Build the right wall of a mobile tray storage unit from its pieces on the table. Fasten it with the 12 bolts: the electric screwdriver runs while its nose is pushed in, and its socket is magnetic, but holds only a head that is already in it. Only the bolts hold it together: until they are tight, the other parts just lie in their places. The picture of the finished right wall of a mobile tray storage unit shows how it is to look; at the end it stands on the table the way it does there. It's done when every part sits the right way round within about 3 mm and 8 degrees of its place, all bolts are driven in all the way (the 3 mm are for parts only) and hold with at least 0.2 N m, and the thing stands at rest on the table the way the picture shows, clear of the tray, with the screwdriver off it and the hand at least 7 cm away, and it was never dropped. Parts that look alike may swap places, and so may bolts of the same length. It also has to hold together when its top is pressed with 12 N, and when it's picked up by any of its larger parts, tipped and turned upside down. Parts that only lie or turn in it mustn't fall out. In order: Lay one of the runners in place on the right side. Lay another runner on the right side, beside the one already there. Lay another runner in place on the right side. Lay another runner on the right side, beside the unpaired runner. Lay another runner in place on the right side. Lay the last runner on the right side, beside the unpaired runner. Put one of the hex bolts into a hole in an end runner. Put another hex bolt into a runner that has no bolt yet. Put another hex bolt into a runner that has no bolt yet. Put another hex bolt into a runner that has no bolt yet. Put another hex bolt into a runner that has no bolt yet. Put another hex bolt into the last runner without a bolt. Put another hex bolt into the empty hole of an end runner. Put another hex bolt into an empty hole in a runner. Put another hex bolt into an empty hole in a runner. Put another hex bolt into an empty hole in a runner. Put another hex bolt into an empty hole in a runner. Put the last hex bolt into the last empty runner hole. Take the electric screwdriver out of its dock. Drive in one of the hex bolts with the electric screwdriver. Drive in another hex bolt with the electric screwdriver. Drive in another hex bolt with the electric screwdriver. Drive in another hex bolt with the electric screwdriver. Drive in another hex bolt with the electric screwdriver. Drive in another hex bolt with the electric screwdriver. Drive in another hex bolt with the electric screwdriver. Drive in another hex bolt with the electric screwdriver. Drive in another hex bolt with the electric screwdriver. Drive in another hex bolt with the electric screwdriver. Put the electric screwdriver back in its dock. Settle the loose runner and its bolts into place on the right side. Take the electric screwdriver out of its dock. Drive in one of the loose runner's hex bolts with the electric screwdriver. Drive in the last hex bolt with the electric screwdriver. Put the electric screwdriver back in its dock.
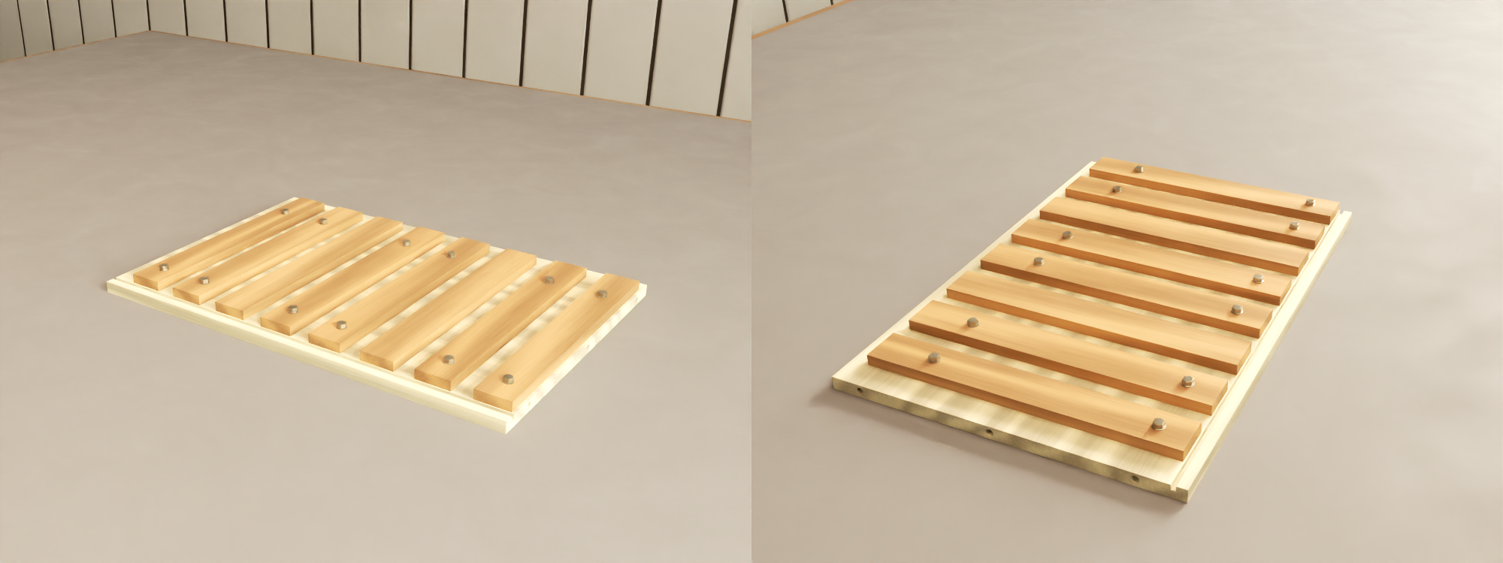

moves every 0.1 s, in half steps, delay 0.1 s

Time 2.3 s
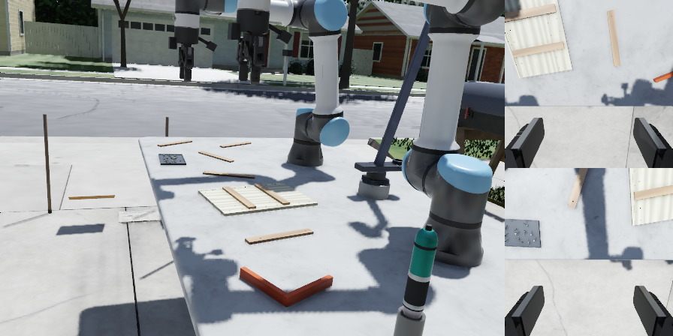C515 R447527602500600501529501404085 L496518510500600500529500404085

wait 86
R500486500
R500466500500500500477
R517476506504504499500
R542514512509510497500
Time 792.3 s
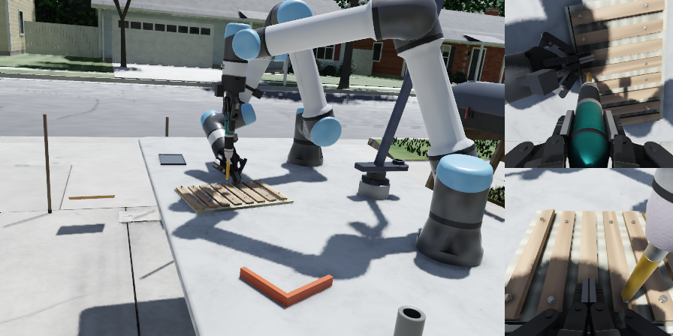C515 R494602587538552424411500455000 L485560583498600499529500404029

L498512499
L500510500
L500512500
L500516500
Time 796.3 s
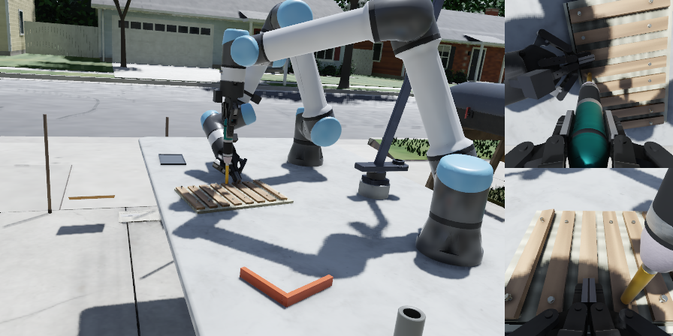C515 R494602587538552424411500455000 L485564583498600500529500404029

hold
hold
hold
hold
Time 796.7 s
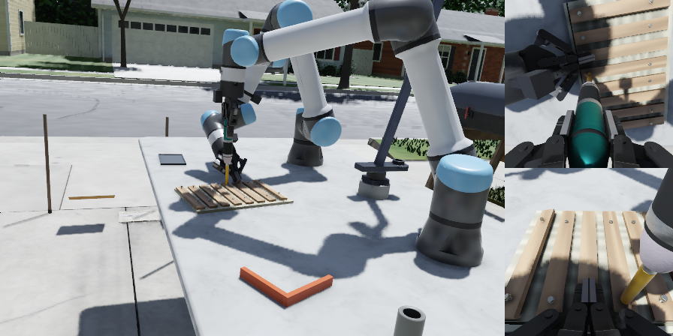C515 R494602587538552424411500455000 L485564583498600500529500404029

hold
hold
hold
hold
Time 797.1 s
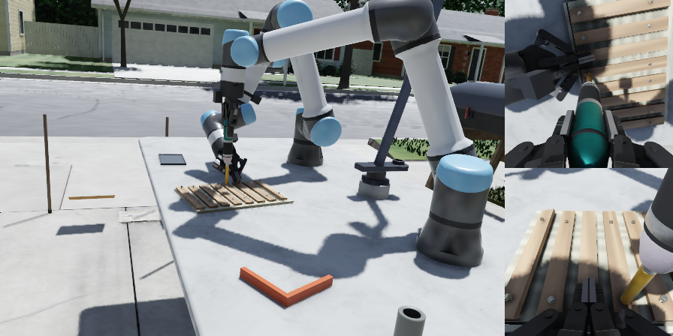C515 R494602587538552424411500455000 L485564583498600500529500404029

L500514500
hold
hold
L500512500
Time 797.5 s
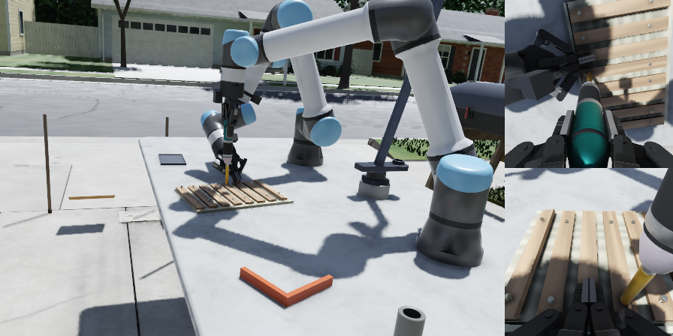C515 R494602587538552424411500455000 L485564583498600500529500404029

hold
hold
hold
hold
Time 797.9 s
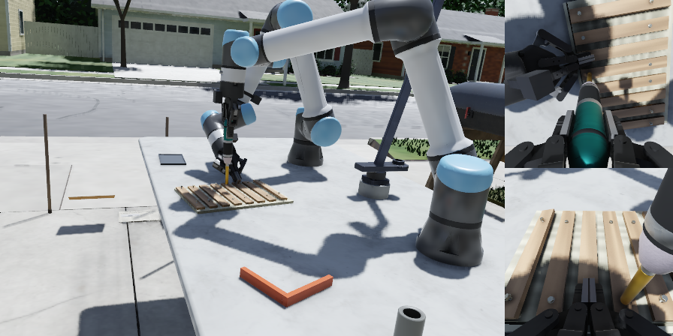C515 R494602587538552424411500455000 L485564583498600500529500404029

hold
hold
hold
hold
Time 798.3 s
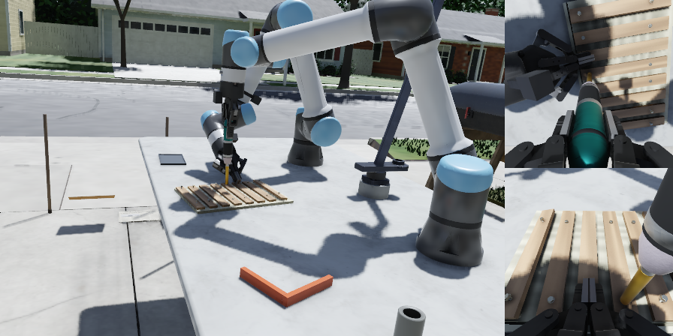C515 R494602587538552424411500455000 L485564583498600500529500404029

L498512499
hold
L500512500
hold
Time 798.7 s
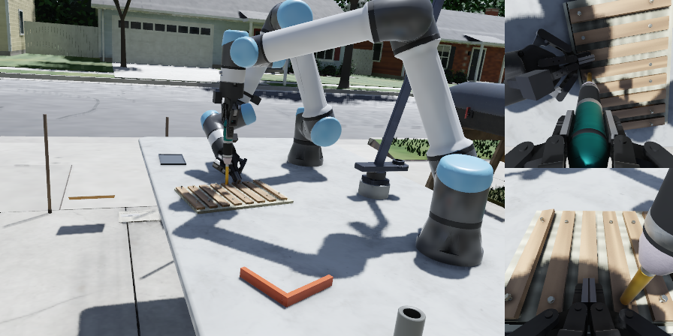C515 R494602587538552424411500455000 L484564583498600500529500404029

hold
hold
L500512500
hold
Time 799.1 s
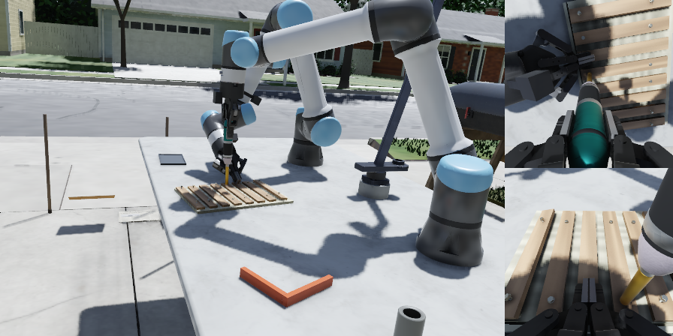C515 R494602587538552424411500455000 L485564583498600500529500404029

hold
L500514500
hold
L498512499
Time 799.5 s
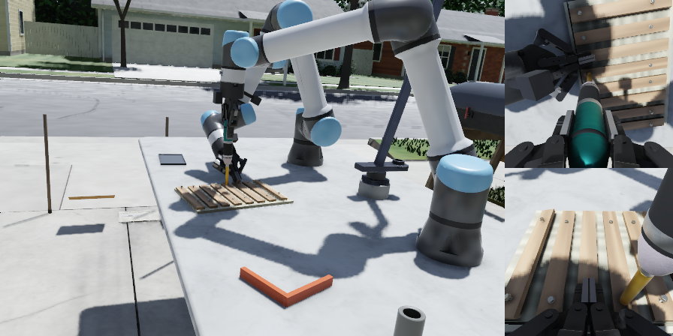C515 R494602587538552424411500455000 L485564583498600500529500404029

hold
hold
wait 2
L500512500
hold
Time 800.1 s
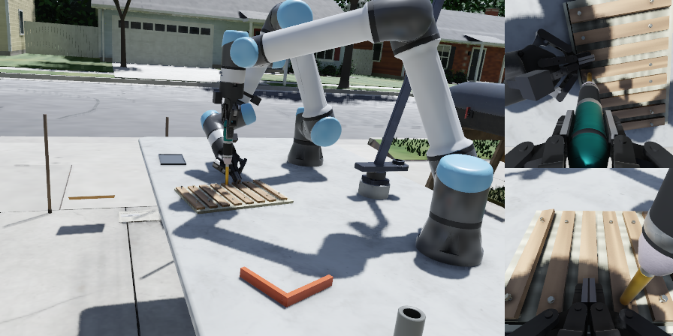C515 R494602587538552424411500455000 L484564583498600500529500404029

hold
hold
L500506500
L500500500
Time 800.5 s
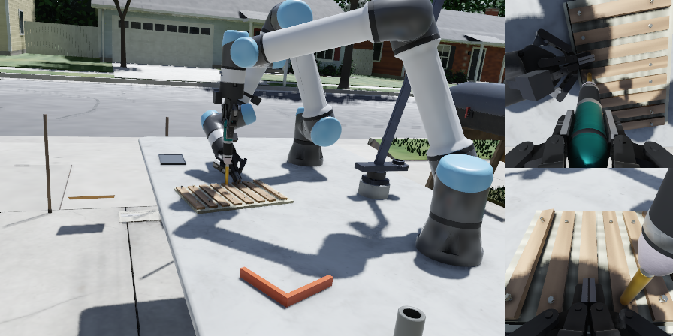C515 R494602587538552424411500455000 L484564583498600500529500404029

L500494500
L500488500
L500482500
L498474499
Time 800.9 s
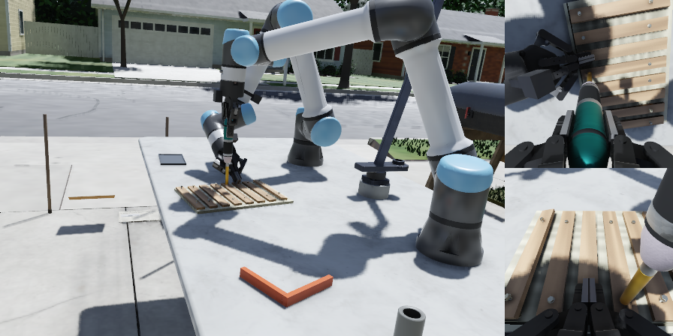C515 R494602587538552424411500455000 L485563583498600500529500404029

L491478495
L482486492
L476494488499500502500
L473498487
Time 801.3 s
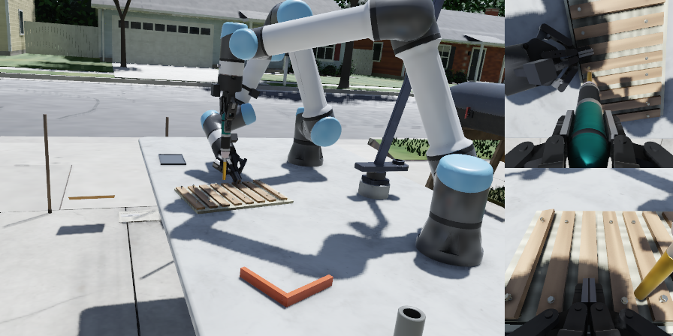C515 R494602587538552424411500455000 L482559582497600500529500404029

L476500488499500502500
L482502490499500502500
L487500494
L493500496
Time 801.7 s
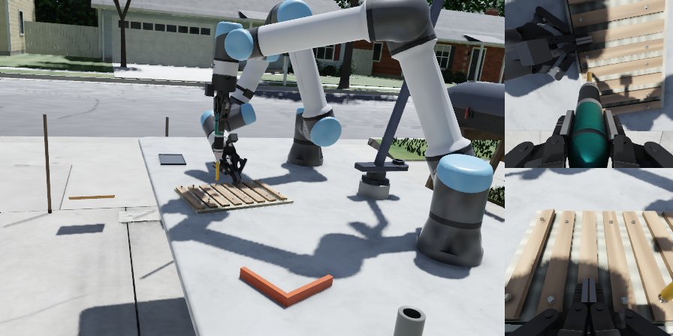C515 R494602587538552424411500455000 L477559579496600499529501404029

hold
hold
hold
hold
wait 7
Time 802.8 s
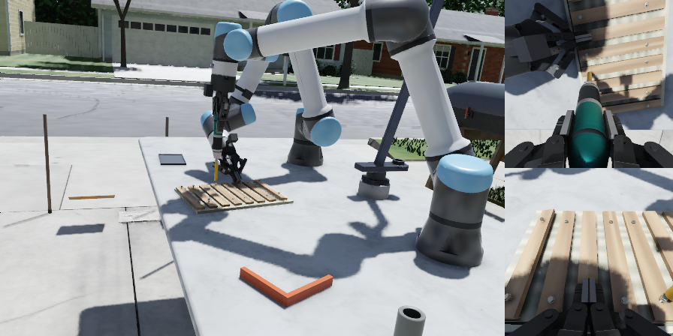C515 R494602587538552424411500455000 L477559579495600499529501404029

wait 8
L502504501
L503510499
L503514499
L503516499
L502516501
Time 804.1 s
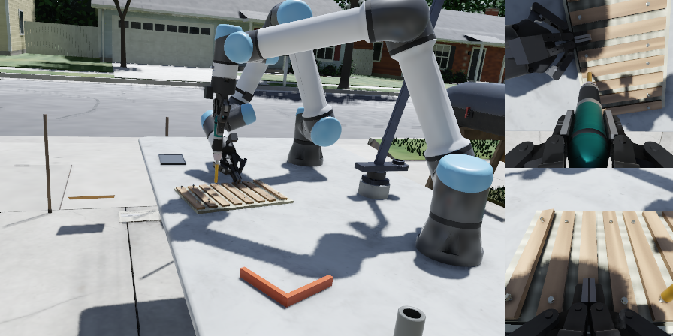C515 R494602587538552424411500455000 L477561579495600499529501404029

L500516500
L500514500
L501512498
L500512500
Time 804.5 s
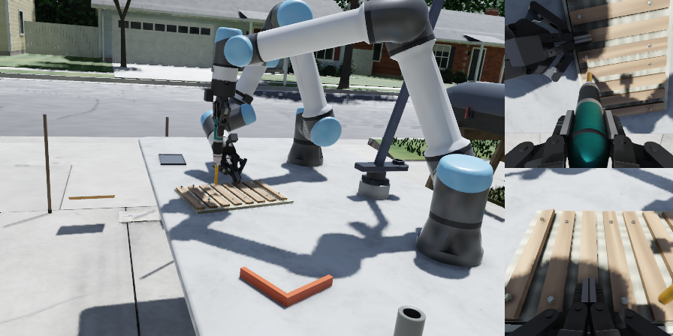C515 R494602587538552424411500455000 L477563579495600499529501404029

L500514500
hold
hold
hold
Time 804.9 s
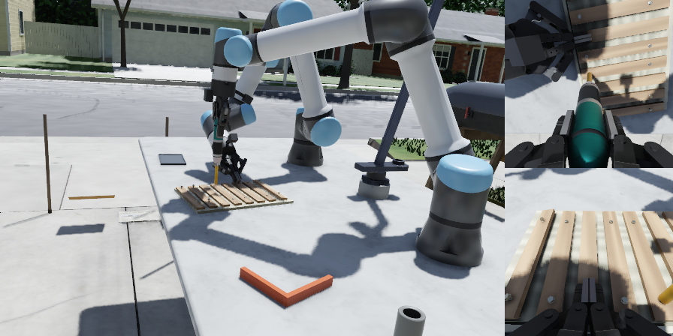C515 R494602587538552424411500455000 L477563579495600499529501404029

hold
hold
hold
hold
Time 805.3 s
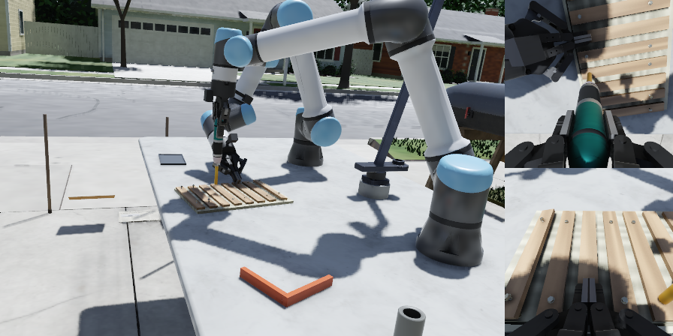C515 R494602587538552424411500455000 L477563579495600499529501404029

L502514501
hold
hold
L500514500
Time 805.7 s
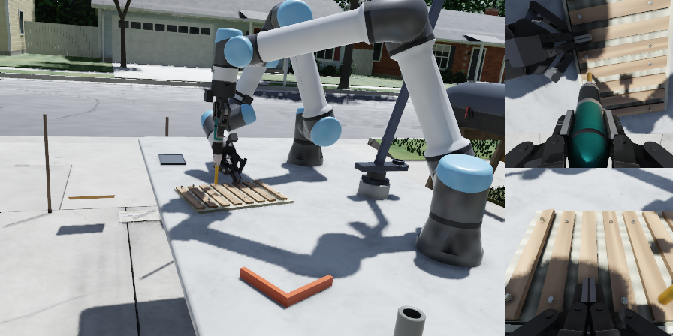C515 R494602587538552424411500455000 L477563579495600499529501404029

hold
hold
hold
hold
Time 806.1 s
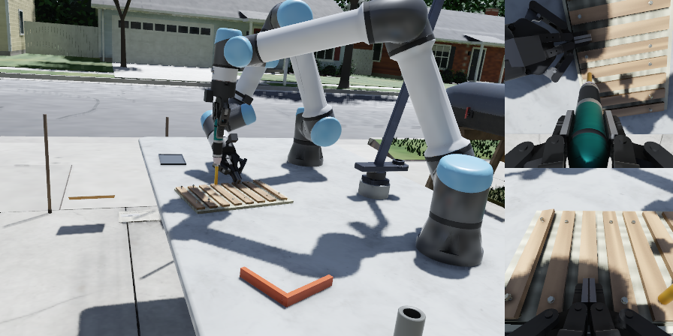C515 R494602587538552424411500455000 L477564579495600499529500404029

hold
hold
L500514500
hold
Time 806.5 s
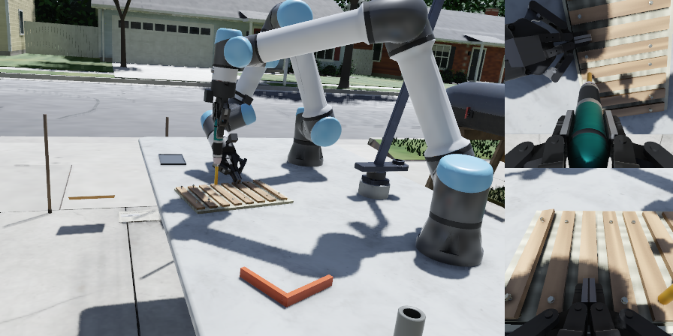C515 R494602587538552424411500455000 L477564579495600499529500404029

hold
hold
hold
hold
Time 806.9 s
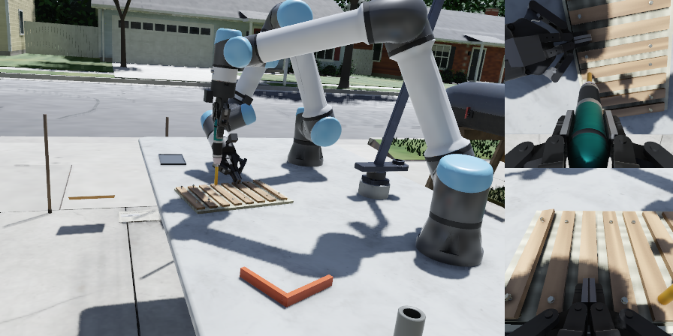C515 R494602587538552424411500455000 L477564579495600499529500404029

hold
L500514500
hold
hold
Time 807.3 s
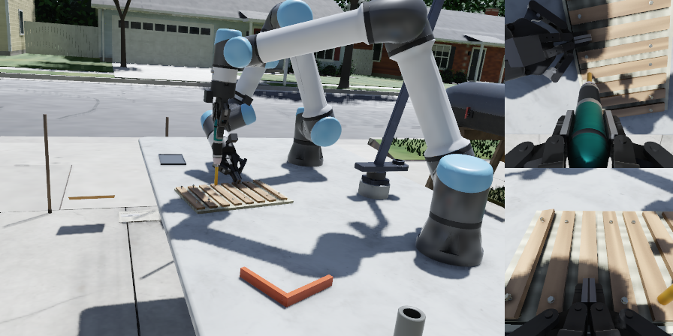C515 R494602587538552424411500455000 L477564579495600499529500404029

hold
hold
L502514501
hold
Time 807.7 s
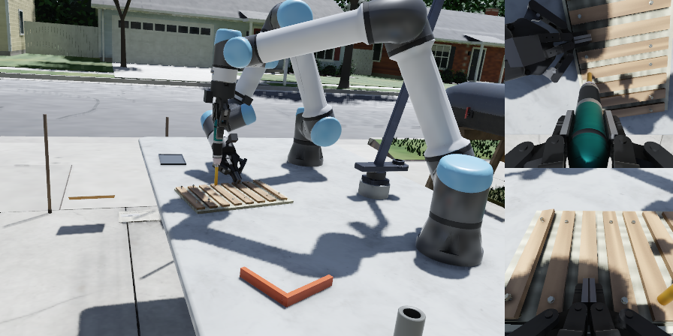C515 R494602587538552424411500455000 L477564579496600499529500404029

hold
hold
hold
L500514500
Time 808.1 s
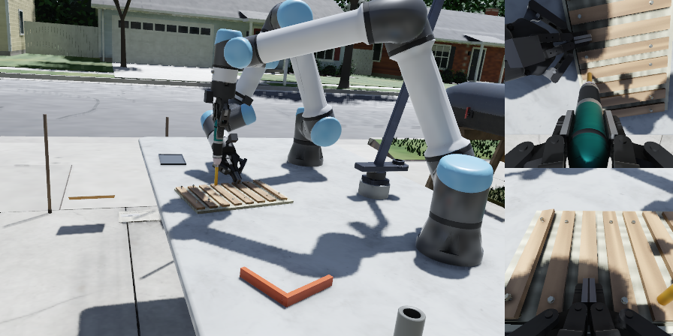C515 R494602587538552424411500455000 L477564579495600499529500404029

hold
hold
hold
hold
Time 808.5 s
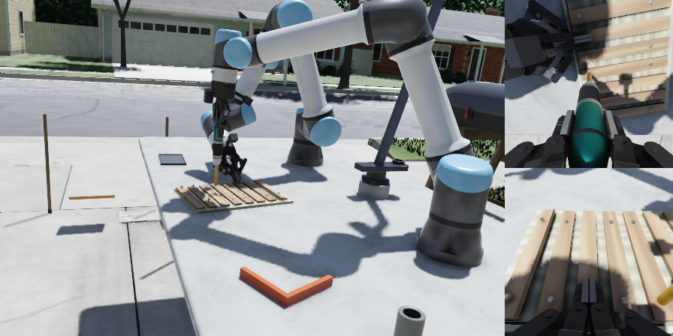C515 R494602587538552424411500455000 L477564579495600499529500404029

L500514500
hold
hold
hold
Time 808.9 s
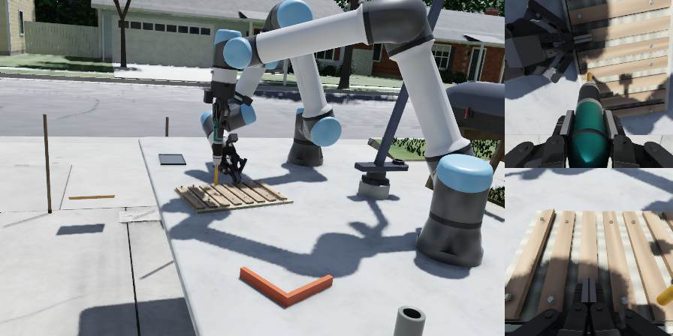C515 R494602587538552424411500455000 L477564579496600499529500404029

hold
L502514501
hold
hold
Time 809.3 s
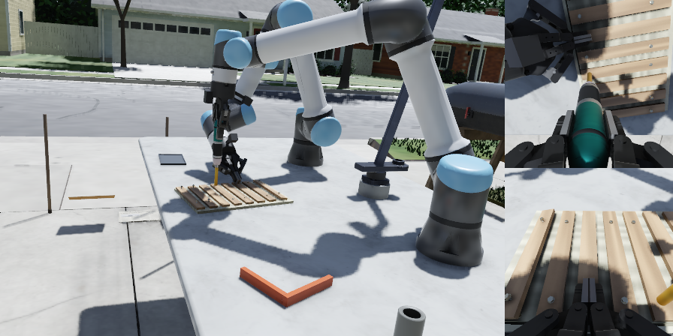C515 R494602587538552424411500455000 L477564579495600499529500404029

hold
hold
hold
hold
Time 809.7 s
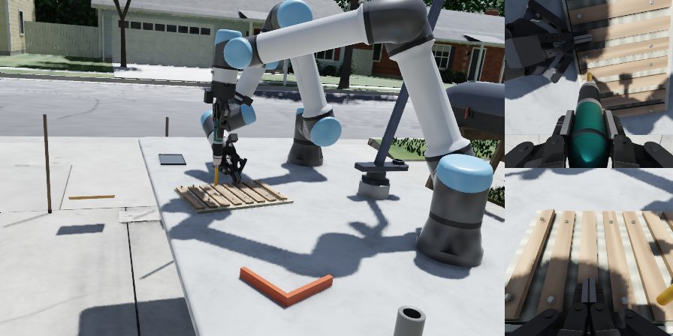C515 R494602587538552424411500455000 L477564579495600499529500404029

hold
hold
hold
hold
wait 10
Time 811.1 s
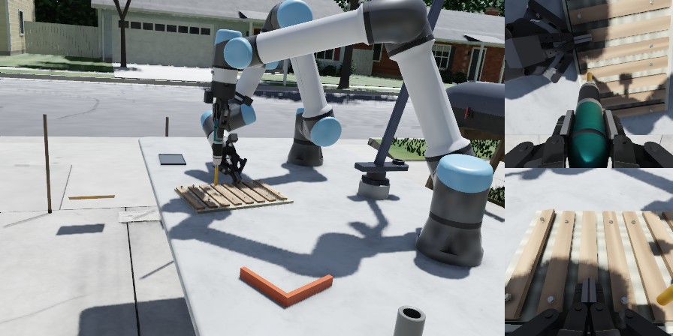C515 R494602587538552424411500455000 L477564579495600499529500404029

hold
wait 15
L500512500
L501508498
L501500498
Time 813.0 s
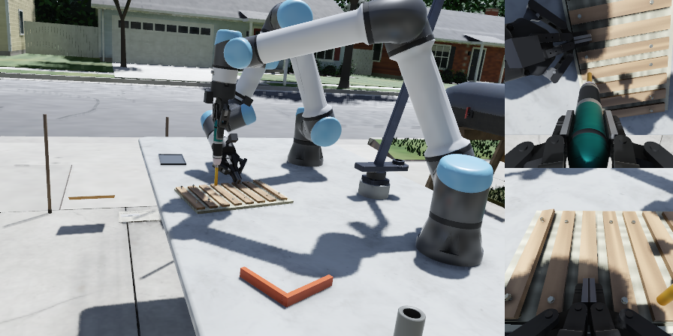C515 R494602587538552424411500455000 L477564579495600499529500404029

L500494500
L502490501
L502482501
L496474499
